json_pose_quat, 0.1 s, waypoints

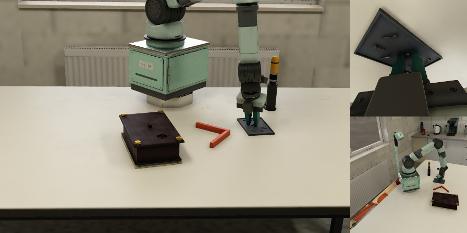R 401 11 19, -9 33 -94, -96 -26 0, 17. Camera 1315 -1418 710, -62 69 -38, 74 68 2
{"arm": {"position": [0.401, 0.011, 0.019], "rotation": [0.107, -0.782, 0.598, 0.139], "gripper": 0.017}}

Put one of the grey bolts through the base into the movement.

{"arm": {"position": [0.402, 0.009, 0.021], "rotation": [0.127, -0.778, 0.594, 0.162]}}
